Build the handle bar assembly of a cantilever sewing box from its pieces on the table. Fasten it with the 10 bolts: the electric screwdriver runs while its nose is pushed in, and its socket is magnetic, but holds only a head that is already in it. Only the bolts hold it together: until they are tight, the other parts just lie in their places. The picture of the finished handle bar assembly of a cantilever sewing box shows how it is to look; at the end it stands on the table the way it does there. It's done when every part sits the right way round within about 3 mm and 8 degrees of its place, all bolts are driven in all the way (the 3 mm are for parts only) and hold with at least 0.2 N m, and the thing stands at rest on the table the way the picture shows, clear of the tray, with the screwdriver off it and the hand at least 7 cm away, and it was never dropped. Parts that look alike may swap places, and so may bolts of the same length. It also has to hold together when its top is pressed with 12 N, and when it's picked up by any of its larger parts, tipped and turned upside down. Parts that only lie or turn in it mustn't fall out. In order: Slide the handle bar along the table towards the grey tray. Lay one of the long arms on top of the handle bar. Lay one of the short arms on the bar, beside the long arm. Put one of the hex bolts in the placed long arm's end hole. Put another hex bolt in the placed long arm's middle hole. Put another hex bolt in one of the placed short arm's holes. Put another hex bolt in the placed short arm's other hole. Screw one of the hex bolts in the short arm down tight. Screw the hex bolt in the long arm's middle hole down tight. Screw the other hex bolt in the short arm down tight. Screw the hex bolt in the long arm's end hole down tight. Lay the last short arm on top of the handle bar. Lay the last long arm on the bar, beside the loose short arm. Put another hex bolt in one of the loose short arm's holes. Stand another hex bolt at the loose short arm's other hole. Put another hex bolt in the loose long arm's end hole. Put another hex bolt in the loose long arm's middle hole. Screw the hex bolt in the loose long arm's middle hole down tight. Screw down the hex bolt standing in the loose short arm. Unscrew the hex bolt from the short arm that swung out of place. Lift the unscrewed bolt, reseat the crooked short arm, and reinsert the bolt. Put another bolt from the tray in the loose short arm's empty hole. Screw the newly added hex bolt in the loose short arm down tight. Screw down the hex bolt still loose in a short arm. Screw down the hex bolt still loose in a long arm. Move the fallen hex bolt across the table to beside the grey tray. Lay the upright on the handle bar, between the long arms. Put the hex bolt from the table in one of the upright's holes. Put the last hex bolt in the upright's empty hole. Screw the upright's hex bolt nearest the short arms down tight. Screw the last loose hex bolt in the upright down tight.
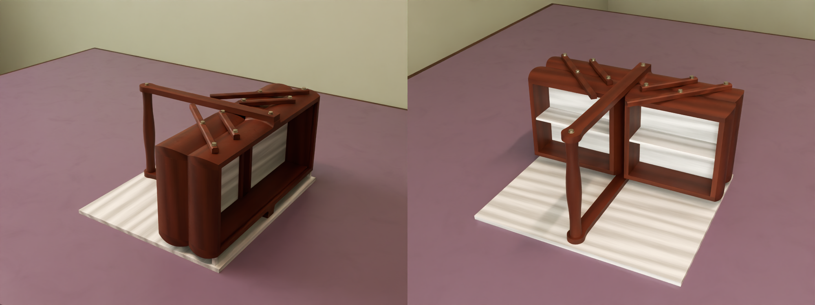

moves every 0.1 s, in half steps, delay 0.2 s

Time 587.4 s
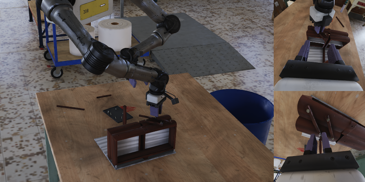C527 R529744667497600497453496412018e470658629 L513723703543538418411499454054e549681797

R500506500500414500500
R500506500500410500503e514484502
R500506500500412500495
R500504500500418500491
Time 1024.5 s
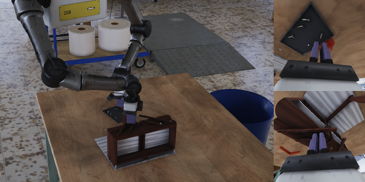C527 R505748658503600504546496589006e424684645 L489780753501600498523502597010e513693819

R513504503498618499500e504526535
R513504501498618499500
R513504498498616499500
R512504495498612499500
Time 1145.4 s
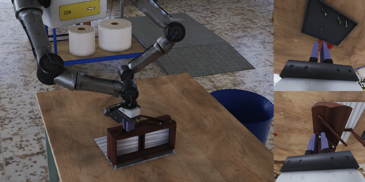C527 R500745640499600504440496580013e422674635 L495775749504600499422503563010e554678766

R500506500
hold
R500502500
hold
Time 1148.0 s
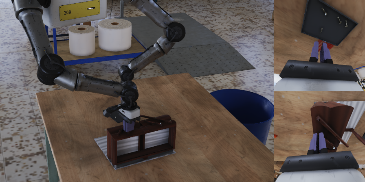C527 R500747640499600504440496580004e422674635 L495775749504600499422503563010e554678766

hold
hold
hold
hold
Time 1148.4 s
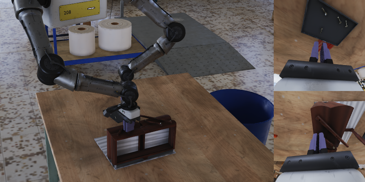C527 R500747640499600504440496580004e422674635 L495775749504600499422503563010e554678766

hold
hold
hold
hold
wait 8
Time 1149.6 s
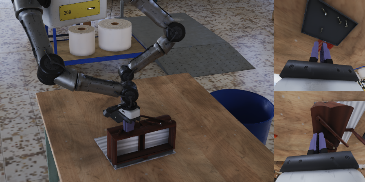C527 R500747640499600504440496580004e422674635 L495775749504600499422503563010e554678766

hold
hold
hold
hold
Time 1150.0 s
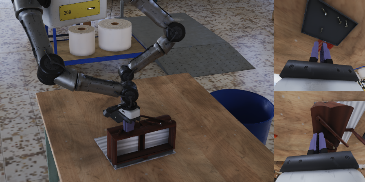C527 R500747640499600504440496580004e422674635 L495775749504600499422503563010e554678766

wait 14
R500502500
hold
R499504502500496500500
R499504502500470500500
R500504500500442500500e508486491
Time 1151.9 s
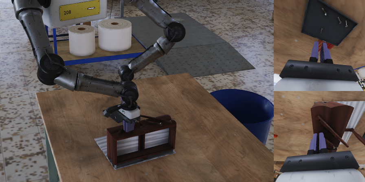C527 R500747640499600504439496580004e422674635 L495775749504600499422503563010e554678766

R499504502500426500500
R499504502500422500500
R497504503502422501500
R496504502500422500500
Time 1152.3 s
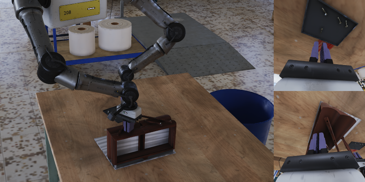C527 R499747640497600502409497541004e423671633 L495776749504600499422503563010e554678766

R497506500500422500500
R498506499499420502500
R500506500499420502500
R500506503500422500500e511484494
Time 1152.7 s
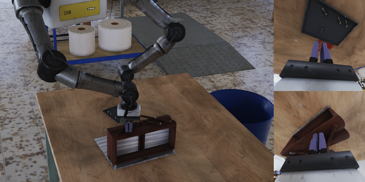C527 R499747639496600500401496484004e425669632 L495775749504600499422503563010e554678766

R499506502500422500500
R497506503500422500500
R497506503500422500500
R497506503502422501500
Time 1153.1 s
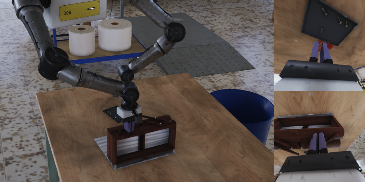C527 R499747638497600497432496427004e426665630 L495776749504600499422503563010e555678766

R497506503502420501500
R497506503500420500500
R497506503500424500500
R497506503500430500500e514480496
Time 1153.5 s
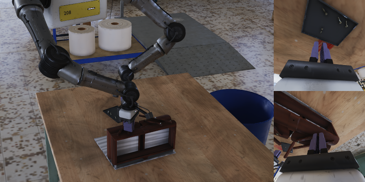C527 R499747637499600496477496403004e427663630 L495775749504600499422503563010e555678766

R497506503500450500500e521470494
R499508502502478501500
R499508502502522501500
R497508503500572500500
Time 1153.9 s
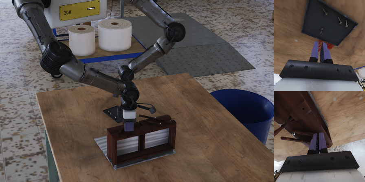C527 R500747636500600496510496401004e430658629 L495776749504600499422503563010e554678766

R497508503500602500500e495512503
R497506503500610500500
R497506503500612500500
R497506500500612500500
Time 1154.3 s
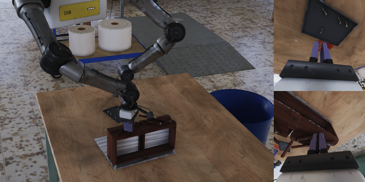C527 R499747638497600497441496419004e429660629 L495775749504600499422503563010e555678766

R497506500502612501500e492516506
R497506500502612501500
R498506499500612500500
R500506500500612500500
